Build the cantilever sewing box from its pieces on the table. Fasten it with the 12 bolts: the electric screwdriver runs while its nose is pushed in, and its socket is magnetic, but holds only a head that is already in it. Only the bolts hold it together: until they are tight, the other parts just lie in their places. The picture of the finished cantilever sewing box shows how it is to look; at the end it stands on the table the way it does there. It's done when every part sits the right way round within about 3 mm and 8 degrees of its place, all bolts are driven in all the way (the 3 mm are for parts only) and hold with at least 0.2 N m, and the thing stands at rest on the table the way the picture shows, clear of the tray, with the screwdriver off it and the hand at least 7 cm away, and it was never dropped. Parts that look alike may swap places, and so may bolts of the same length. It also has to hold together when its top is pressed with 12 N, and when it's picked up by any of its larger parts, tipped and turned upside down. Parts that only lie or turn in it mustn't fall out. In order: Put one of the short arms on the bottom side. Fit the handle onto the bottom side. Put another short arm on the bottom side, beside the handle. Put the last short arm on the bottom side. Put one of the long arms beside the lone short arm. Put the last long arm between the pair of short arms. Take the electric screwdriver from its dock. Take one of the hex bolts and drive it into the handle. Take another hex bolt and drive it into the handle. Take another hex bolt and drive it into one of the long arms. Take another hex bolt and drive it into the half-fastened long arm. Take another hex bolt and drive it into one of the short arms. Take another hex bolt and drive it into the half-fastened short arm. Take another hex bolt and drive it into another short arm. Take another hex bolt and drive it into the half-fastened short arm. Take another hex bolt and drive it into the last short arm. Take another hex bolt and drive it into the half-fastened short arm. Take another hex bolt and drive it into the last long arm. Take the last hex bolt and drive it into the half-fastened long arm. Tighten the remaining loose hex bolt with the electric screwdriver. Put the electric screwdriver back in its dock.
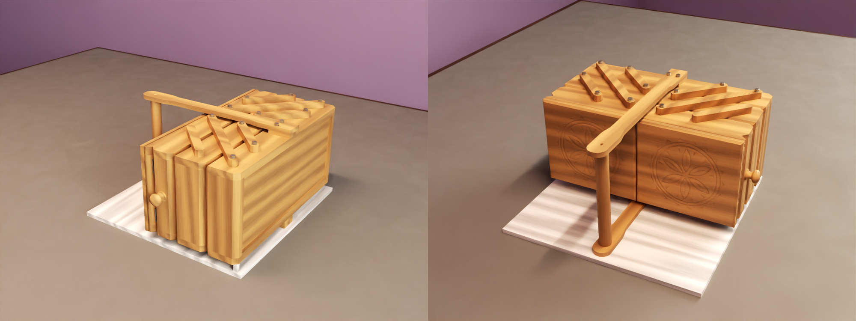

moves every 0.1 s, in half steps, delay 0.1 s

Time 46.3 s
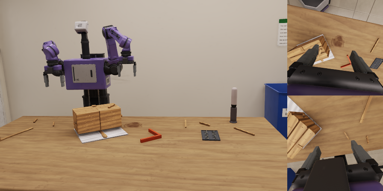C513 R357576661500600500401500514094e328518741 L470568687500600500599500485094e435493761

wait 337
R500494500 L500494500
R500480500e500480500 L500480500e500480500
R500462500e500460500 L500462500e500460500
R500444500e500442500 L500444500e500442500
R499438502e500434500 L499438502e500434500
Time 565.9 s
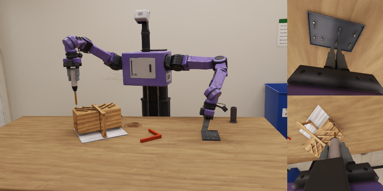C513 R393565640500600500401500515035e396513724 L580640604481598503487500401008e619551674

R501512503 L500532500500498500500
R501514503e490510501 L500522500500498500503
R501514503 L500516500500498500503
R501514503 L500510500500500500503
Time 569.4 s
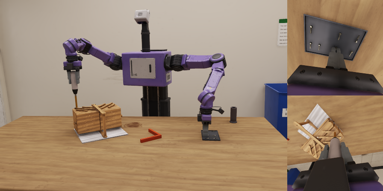C513 R393569640500600500401500515035e394516725 L581646604498600500488500401002e615548668

R500508500
hold
hold
hold
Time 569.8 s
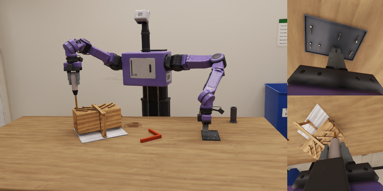C513 R393570640501600500401501515035e393516725 L581646604498600500488500401002e615548668

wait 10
L500500500
R500502500 L500488500
R500504500 L495474502503498499500
R500508500 L477458508510488494500
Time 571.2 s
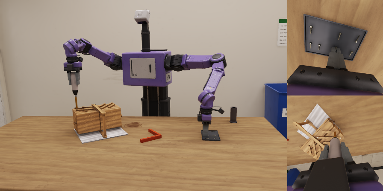C513 R393570640501600500401501515035e393516725 L581646604498600500488500401002e616548668

R499510502 L455450516520476488500
R497512501 L428452522530464482500e439450437
R498512499 L409456528539456478500
L398462533543450476500
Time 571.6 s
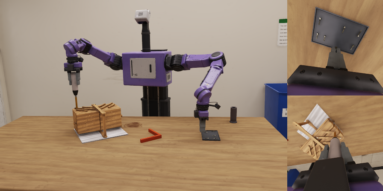C513 R393571641500600499401500515035e393516725 L576639606502600508499508400002e612544665

L389462535546446475500
L387462536546446475500
L383462534546446475500e374484435
L383462534547446473500
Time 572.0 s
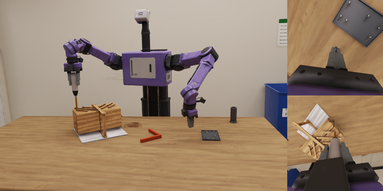C513 R393571640500600500401500515035e393516725 L557632612510592537533532411002e589535649

L383464534547446473500
L382462533546446475500
L380462532544446474500
L379460534544446474500e406534480
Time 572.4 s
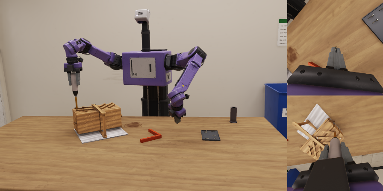C513 R393571640500600500401500515035e393516725 L539626618508579561562544435002e570536642

L377462533546446475500
L378462531546444475500
L379460529546444475500
L379458529546444475500
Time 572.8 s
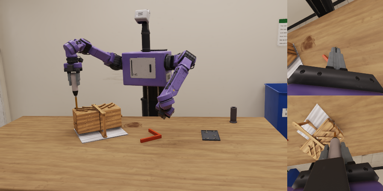C513 R393571640500600500401500515035e393516725 L520619623497561579584545469002e557542640

L380458528546446475500
L379460525546446475500
L380460523546446475500
L379460521546444475500
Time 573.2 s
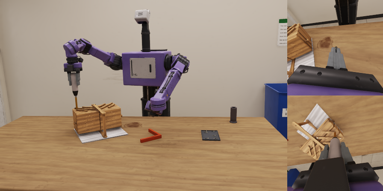C513 R393571640500600500401500515035e393516725 L500613627479542588593535506002e549548640

L380460519546444475500
L380460519546444475500
L384464516544446474500
L402470512537452479500
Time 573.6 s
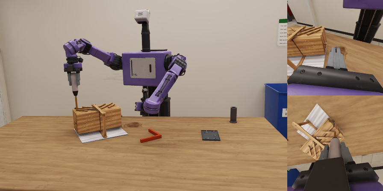C513 R393571640500600500401500515035e393516725 L481606631457524587590516540002e547549641

L425478507527464483500
L453486502517476489500
L477494501
L491498500
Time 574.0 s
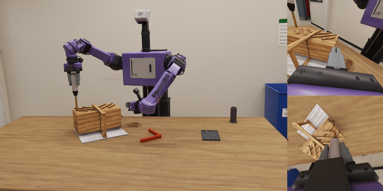C513 R393572640500600500401500515035e393516725 L470603632444516581582502557002e546548641

hold
hold
hold
hold
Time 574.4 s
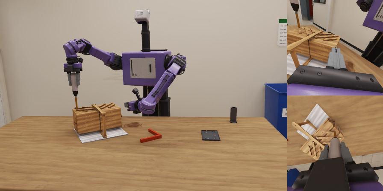C513 R393572640500600500401500515035e393516725 L469602632442515580581500559002e547547641

hold
hold
hold
hold
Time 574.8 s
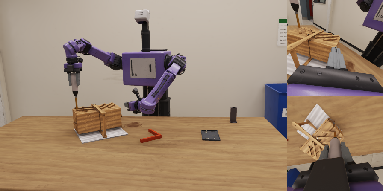C513 R393572640500600500401500515035e393516725 L469602632442515580581500559002e547547641

hold
hold
hold
hold
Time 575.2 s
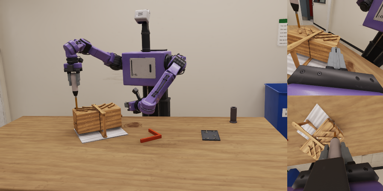C513 R393572640500600500401500515035e393516725 L469603632442515580581500559002e547547641

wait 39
R500500500
R500492500
R500480500
R500470500
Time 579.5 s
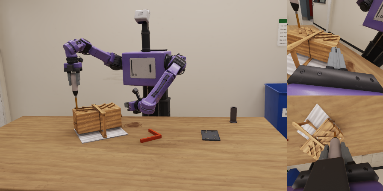C513 R393571640500600500401500515035e393516725 L469603632442515580581500559002e547547641

R504446500
R515420501
R538410498
R563420493e533466490
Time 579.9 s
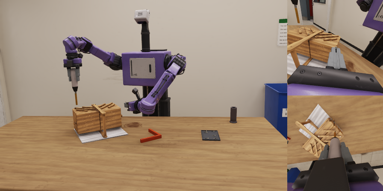C513 R394563640500600500401500515035e395514725 L469603632442515580581500559002e547547641

R591444488
R612468486
R627484485
R634492484e547480473
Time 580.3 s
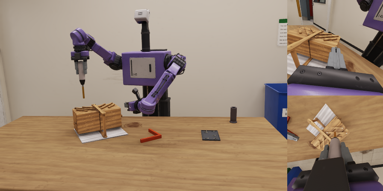C513 R411554638500600500401500515035e403507722 L469603632442515580581500559002e547547641

R637496484
R637496484
R637498484
R638498485e565492465
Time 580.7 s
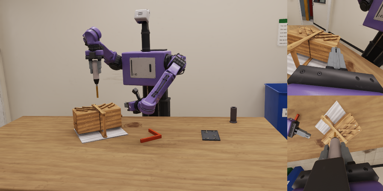C513 R430554636500600500401500515035e409505718 L469603632442515580581500559002e547547641

R637498484
R638500482
R633502482
R628504483
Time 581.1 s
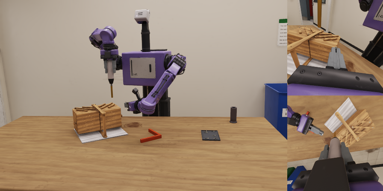C513 R452554633500600500401500515035e421504712 L469603632442515580581500559002e547547641

R602508488e562510470
R570510493
R537508495
R514504499
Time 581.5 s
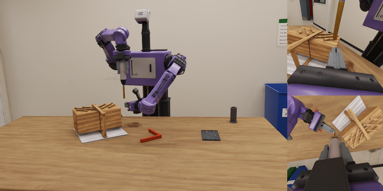C513 R468556630500600500401500515035e433505707 L469603632442515580581500559002e547547641

hold
hold
hold
hold
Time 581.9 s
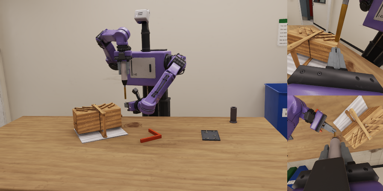C513 R469556630500600500401500515035e433505706 L469603632442515580581500559002e547547641

hold
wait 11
R501500503
R501506507
R501510510
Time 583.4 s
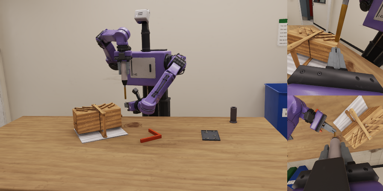C513 R469557630500600500401500515035e433505707 L469603632442515580581500559002e547547641

R501512510
R501512507
R500512504
R499514502 L500498500
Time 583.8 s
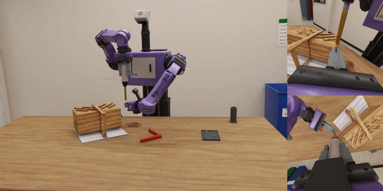C513 R469559632500600500401500515035e431505707 L469603632442515580581500559002e547547641

R500514500
R499512502
hold
hold
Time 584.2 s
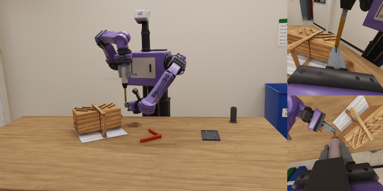C513 R469561631501600500401501515035e431505707 L469603632442516580581500559002e547547641

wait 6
R500504500
R500510500
R500512500
hold
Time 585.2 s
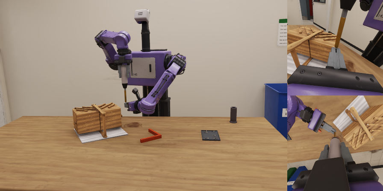C513 R469562631501600500401501515035e431505707 L469603632442516580581500559002e546547641

hold
hold
R501500503
R501494503
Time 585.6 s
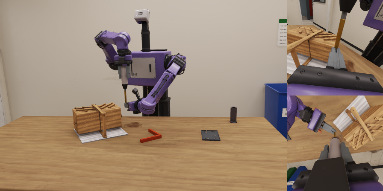C513 R469563631501600500401501515035e431506707 L469603632442516580581500559002e546547641

hold
R500494500
hold
R500498500
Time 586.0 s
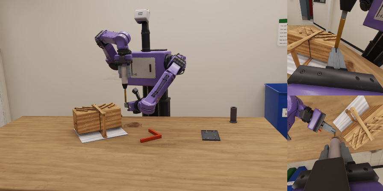C513 R469562632500600500401500515035e431505707 L469603632442516580581500559002e546547641

hold
hold
hold
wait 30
L499500502500500500514
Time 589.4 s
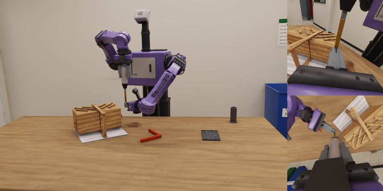C513 R469562631500600500401500515035e431505707 L469603632442516580581500559002e547547641

L499500502500500500512
hold
hold
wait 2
L502500501
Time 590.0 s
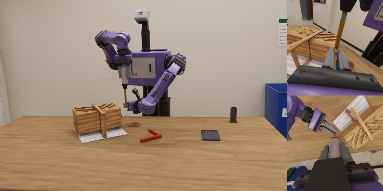C513 R469562631500600500401500515035e431505707 L469603632442516580581500559014e546547641

R496490503 L508498493
R489482503 L516496484499500502500
R464476503 L539498471493508505500
R435478503e461498513 L563504464486518508500
R403484502 L593514464475532516500
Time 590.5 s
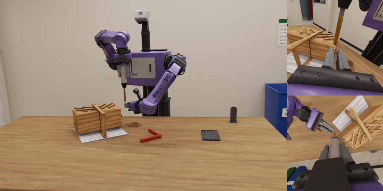C513 R467560632500600500401500515035e430505708 L471602630442516580581501558014e547548640

R382490504 L617526470464546524500
R372494505 L631534478457556529500
R368498508e431510526 L637540479451562530500
R369498506 L640542481451564530500
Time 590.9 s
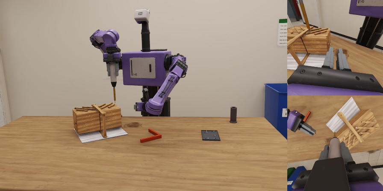C513 R450559632501600500401501515035e421505711 L487606625458524587590519539014e549553640

R367498505 L641542479450564532500
R367498505 L641542479450564532500
R367496505 L641540479450566532500
R380504507e455524516 L642540478449566531500
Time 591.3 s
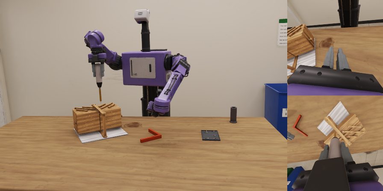C513 R429559632501600500401501515035e411507715 L510613621482544588591540499014e553551640

R394516506 L643540476449566531500
R426524505 L640540474449566531500e604456514
R457526504 L637540470449566531500
R483518502 L634540468449566531500
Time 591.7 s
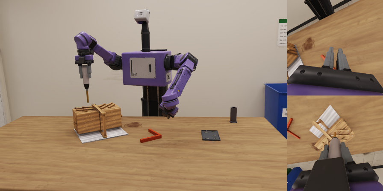C513 R411561633501600500401501515035e404511717 L532619618501565576576549457014e566543641

L634542468449564531500
L629540468450564532500e638500555
L627538467450564532495
L626536466449564531500
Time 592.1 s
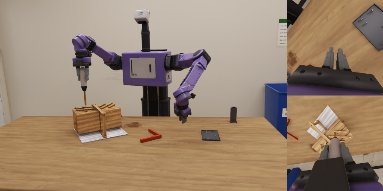C513 R409564633500600500401500515035e403512717 L556627612511586549541541419014e592540649

R502498501 L624538465449564531500
L621536466449564531500
L618534467450562529500
L601528473457552524500
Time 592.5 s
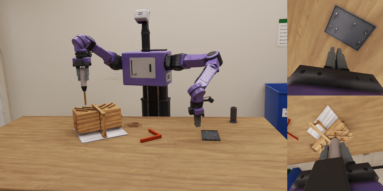C513 R409564633500600500401500515035e403512717 L576633606506598520503520402008e613546665

L580522480467540518500
L550514488478526511500
L528508495
L511502497
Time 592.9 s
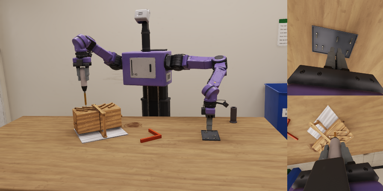C513 R409564633500600500401500515035e403512717 L587636603499600503482503402008e620551674

hold
hold
hold
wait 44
R501500503 L504514500500498500500
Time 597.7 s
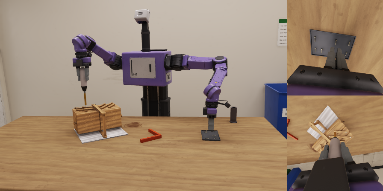C513 R409564633500600500401500515035e403512717 L588636603498600501479500402008e620552675

R503502506 L512538500500494500500
R502508508 L513548501
R502510505 L509544500499494502500
R500514504 L504532500
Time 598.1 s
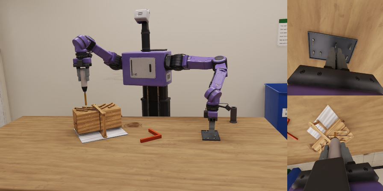C513 R409565634500600500401500515035e402512718 L590642603498600501482501402008e619552674

R501514503 L500524500
R501516503 L500516500500500500500
R499514502
R499510502 L502504501
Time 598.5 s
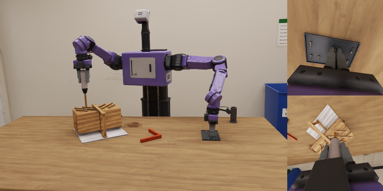C513 R409568634500600500401500515035e401512718 L590646603498600501483500401008e618551672

hold
hold
L502500501500500500492
hold
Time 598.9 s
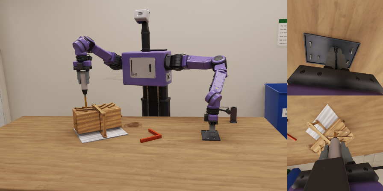C513 R409569634500600500401500515035e401513718 L590646603498600501483500402008e618551672

hold
hold
hold
hold
hold
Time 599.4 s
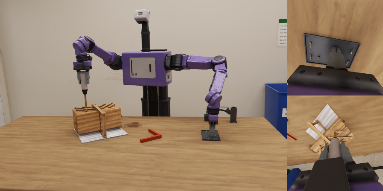C513 R409569634500600500401500515035e401513718 L590646603498600501483500401002e618551672

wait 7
R500498500
R500500500
R500504500
R500506500
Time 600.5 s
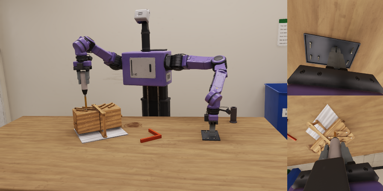C513 R409569634500600500401500515035e401513718 L590646603498600501483500401002e618551672

R502508501
R502506501
hold
hold
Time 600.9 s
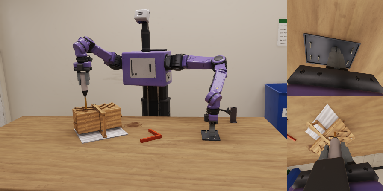C513 R409570634500600500401500515035e401513718 L590646603498600501483500401002e618551672

hold
hold
hold
hold
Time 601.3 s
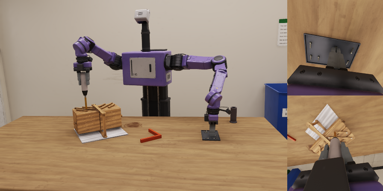C513 R409570634500600500401500515035e401513718 L590646603498600501483500401002e618551672

hold
hold
hold
hold
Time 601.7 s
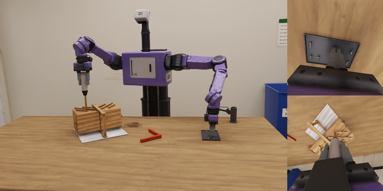C513 R409570634500600500401500515035e401513718 L590646603498600501483500401002e618551672

hold
hold
hold
hold
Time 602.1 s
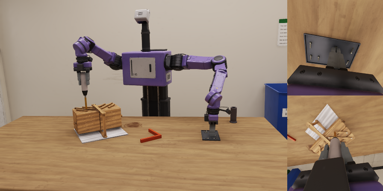C513 R409570634500600500401500515035e401513718 L590646603498600501483500401002e618551672

hold
hold
R500500500
R500502500
